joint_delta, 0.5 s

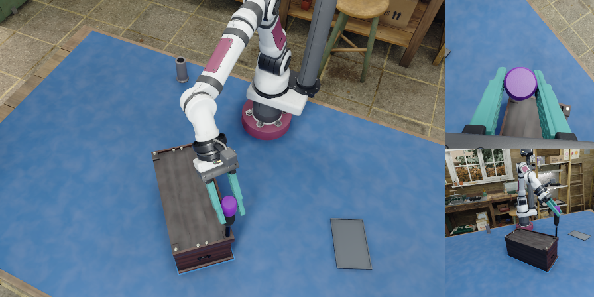R joints 4 21 88 22 62 90, 507 88 309, 40 48 -78, 77 -64 0, 35. Camera 835 221 1068, -51 -24 -82, -42 91 0

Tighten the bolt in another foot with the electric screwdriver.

R500500507510492495490
